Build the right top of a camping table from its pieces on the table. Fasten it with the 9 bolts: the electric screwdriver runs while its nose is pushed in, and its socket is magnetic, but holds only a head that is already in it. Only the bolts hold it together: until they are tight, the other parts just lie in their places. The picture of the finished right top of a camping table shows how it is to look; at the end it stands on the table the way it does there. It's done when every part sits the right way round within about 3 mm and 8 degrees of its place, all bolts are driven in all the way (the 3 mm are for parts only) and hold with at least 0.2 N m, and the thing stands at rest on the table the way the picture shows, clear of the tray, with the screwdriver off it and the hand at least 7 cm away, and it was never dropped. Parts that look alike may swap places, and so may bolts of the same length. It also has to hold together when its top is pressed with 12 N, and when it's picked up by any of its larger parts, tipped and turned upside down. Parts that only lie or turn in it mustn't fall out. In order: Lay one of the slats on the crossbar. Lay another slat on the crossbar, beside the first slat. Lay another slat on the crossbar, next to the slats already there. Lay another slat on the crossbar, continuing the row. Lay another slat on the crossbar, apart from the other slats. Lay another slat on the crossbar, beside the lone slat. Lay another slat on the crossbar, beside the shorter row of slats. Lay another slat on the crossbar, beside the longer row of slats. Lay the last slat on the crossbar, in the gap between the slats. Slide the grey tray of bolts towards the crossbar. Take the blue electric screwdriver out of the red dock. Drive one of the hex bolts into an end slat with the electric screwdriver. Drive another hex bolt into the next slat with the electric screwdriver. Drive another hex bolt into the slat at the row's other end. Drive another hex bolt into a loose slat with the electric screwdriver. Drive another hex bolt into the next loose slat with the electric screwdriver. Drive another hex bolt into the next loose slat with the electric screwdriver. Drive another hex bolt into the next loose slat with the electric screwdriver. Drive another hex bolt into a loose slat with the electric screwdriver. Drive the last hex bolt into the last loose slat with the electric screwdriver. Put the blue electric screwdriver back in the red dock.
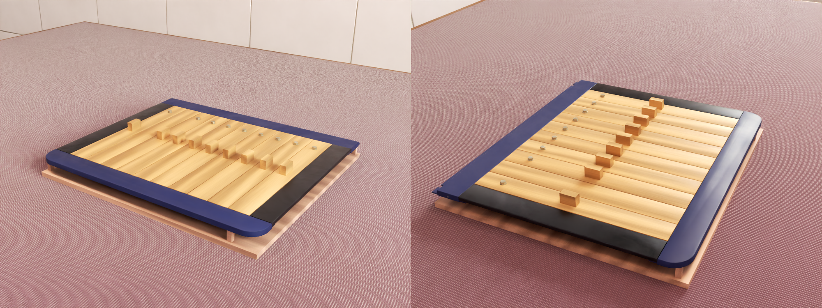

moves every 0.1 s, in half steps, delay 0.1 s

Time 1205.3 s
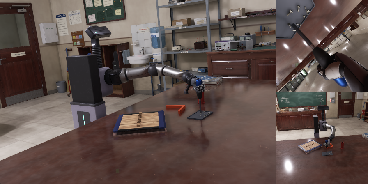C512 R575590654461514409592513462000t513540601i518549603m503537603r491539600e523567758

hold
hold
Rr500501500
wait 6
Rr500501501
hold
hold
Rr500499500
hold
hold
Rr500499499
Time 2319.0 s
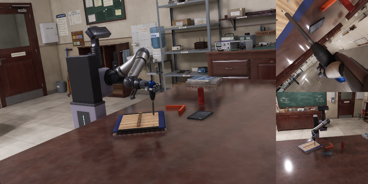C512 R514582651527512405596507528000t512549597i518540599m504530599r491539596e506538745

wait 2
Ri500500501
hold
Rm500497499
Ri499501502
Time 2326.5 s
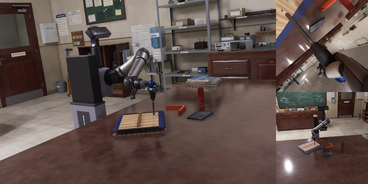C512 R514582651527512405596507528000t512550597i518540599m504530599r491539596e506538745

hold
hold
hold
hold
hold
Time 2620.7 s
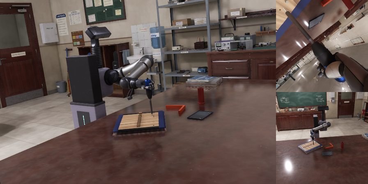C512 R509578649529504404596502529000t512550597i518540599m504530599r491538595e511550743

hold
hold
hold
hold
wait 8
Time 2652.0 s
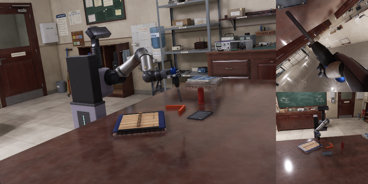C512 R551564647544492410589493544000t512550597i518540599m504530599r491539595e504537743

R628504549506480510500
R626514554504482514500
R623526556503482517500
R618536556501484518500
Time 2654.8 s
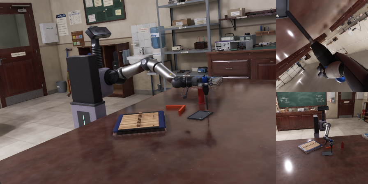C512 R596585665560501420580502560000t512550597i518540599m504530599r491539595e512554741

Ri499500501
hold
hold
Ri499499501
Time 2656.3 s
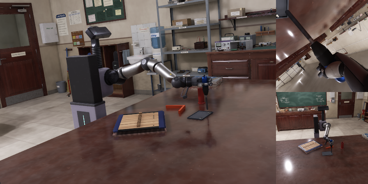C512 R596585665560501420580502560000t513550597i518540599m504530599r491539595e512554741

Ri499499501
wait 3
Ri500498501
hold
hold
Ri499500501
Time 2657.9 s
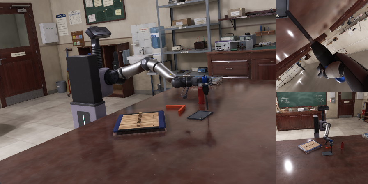C512 R596585665560501420580502560000t512550597i518540599m504530599r491539595e512554741

hold
Ri499500501
hold
hold
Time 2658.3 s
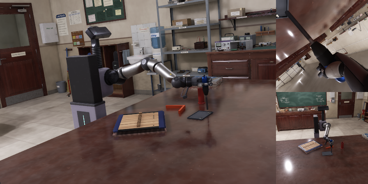C512 R596585665560501420580502560000t512550597i518540599m504530599r491539595e512554741

Ri499499501
hold
hold
Ri500498500
hold
hold
Rt508512494i499499501
Ri499500501
hold
Ri499499501
hold
hold
Ri499498500
hold
hold
hold
hold
hold
hold
hold
hold
hold
hold
hold
hold
hold
hold
hold
hold
hold
hold
hold
hold
hold
hold
hold
hold
hold
hold
hold
hold
hold
hold
hold
hold
hold
hold
hold
hold
hold
hold
hold
hold
hold
hold
hold
hold
hold
hold
hold
hold
hold
hold
Rt509512494
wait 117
R498496501
R503498498
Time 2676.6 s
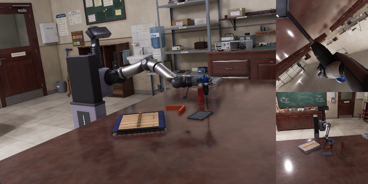C512 R596585665560501420580502560000t512550597i517540599m504530599r491539595e512554741

R509502492
R516508488
R519510489
R515512494500500500500
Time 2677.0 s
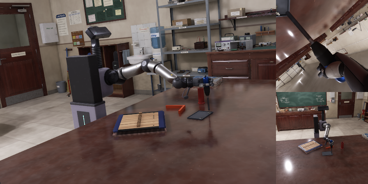C512 R598587663560501420580502560000t512550597i517540599m504530599r491539595e512558739

R506510499
R501506502
hold
hold
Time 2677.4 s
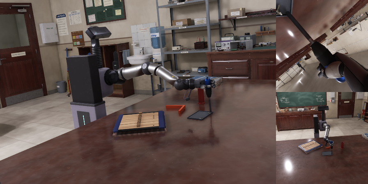C512 R599588662560501420580502560000t512550597i517540599m504530599r491539595e512560738

hold
R498496504500500500500
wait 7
R498498504
R498500504
hold
R499500503
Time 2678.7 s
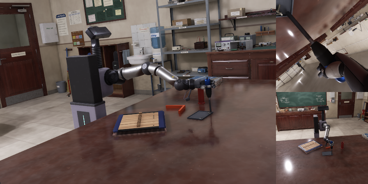C512 R599589662560500420580503560000t512550597i517540599m504530599r491539595e512561738

R499500503
R499500503i500498501
R497500502
R497500502
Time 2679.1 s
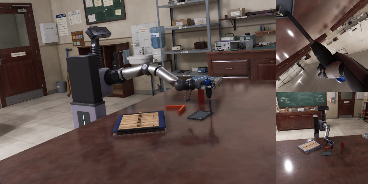C512 R599589662560500420580502560000t512550597i518540599m504530599r491539595e512561738

R497500502i499500501
R498502504
R498502504
R499496503i499499501
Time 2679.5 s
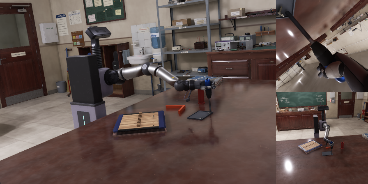C512 R599590662560500420580502560000t512550597i518540599m504530599r491539595e512562738

R498496501
hold
Ri500498501
R498496504
hold
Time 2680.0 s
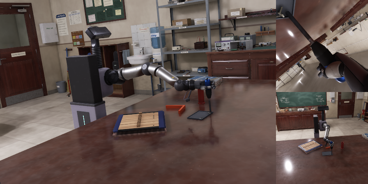C512 R599590662560501420580502560000t512550597i518540599m504530599r491539595e512562737

Ri499500501
hold
hold
Ri499499501
hold
hold
Ri500498501
hold
hold
Ri499500501
hold
hold
Ri499499501
hold
hold
Ri500498500
hold
hold
Ri499500501
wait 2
Ri499499501
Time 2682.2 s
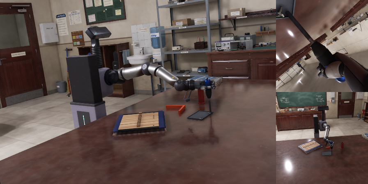C512 R599590662560501420580502560000t512550597i518540599m504530599r491539595e512561738

hold
Ri499498501
hold
hold
hold
hold
hold
hold
hold
hold
hold
hold
hold
hold
hold
hold
hold
hold
hold
hold
hold
hold
hold
hold
hold
Ri500498500
hold
hold
Ri499499501
hold
hold
hold
Ri499498500
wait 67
R498496501
R498496497
R496494493
R492494491
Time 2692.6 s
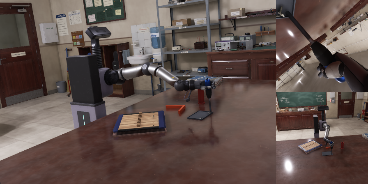C512 R599590662560501420580502560000t512550597i518540599m504530599r491539595e512562737

R491494492
R489494493
R487496494
R486496496
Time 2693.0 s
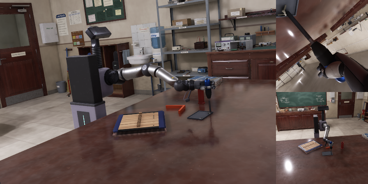C512 R598589660560501420580502560000t512550597i518540599m504530599r491539595e512563737

R485496497
R486496499
R486496499
R484496500
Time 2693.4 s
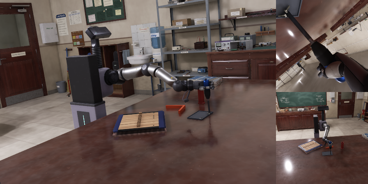C512 R596589659560501420580502560000t512550597i518540599m504530599r491539595e511562736

R485496502
R483496503
R484496505
R487496505
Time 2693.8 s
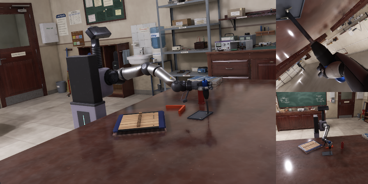C512 R594589658560501420580502560000t512550597i518540599m504530599r491539595e511561737

R490494506
R493488504
R494484506
R491480512
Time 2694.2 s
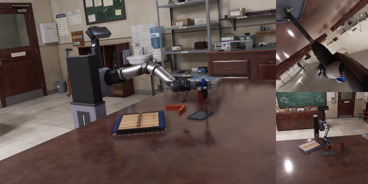C512 R592589659560501420580502560000t512550597i518540599m504530599r491539595e511559738

R486482520
R483482526
R483486526
R488490519
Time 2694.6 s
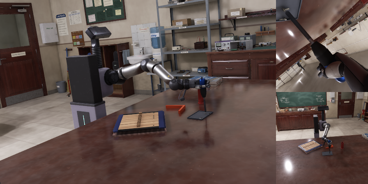C512 R591587661560500420580502560000t512550597i518540599m504530599r491539595e511554740

hold
hold
hold
hold
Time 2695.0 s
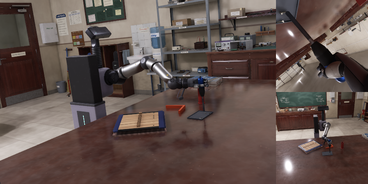C512 R589586663560501420580502560000t512550597i518540599m504530599r491539595e511552741

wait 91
R503496501503500501500
R508498493
R514502488
R518506480502500503500
R518508480
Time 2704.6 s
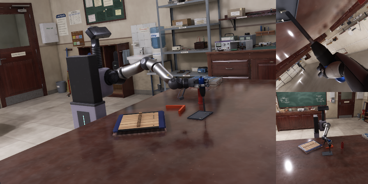C512 R591586661560501420580502560000t512550597i518540599m504530599r491539595e511553740

R514508488
R507510496
R499508503
R495506503m500497498
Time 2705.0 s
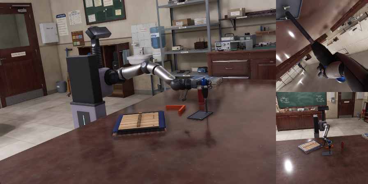C512 R593588658560502420580503560000t512550597i518540599m504530599r491539595e511559737

R493502504
R493498504
R493496504
R494492506
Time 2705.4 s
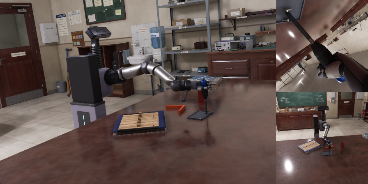C512 R593589659560502420580503560000t512550597i518540599m504530599r491539595e511559737

R496486505
R495482507
R491480512
R486482520
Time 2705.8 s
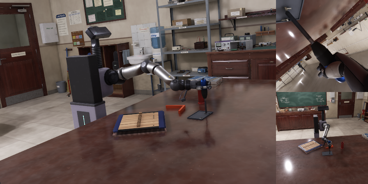C512 R592588659560502420580503560000t512550597i518540599m504530599r491539595e511557738

R485484525
R485488525
hold
R494494510
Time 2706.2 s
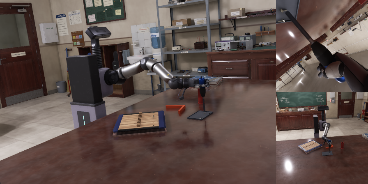C512 R590586662560502420580503560000t512550597i518540599m504530599r491539595e511552740

hold
hold
hold
hold
hold
hold
hold
hold
hold
hold
hold
hold
hold
Rm500498499
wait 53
Rm500498500
hold
hold
Rm500498499
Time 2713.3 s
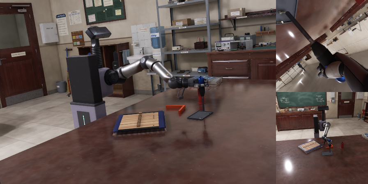C512 R590586663560502420580503560000t512550597i518540599m504530599r491539595e511551741

hold
hold
hold
hold
hold
hold
hold
hold
Rm500497498
hold
hold
Rm500498499
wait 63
Rm500497498
hold
hold
hold
Rm500498499
hold
hold
hold
hold
hold
hold
hold
hold
hold
hold
hold
hold
hold
hold
hold
hold
hold
hold
hold
hold
hold
R501498502
R510498497
R520500491
R529500486
R532502484500498500500
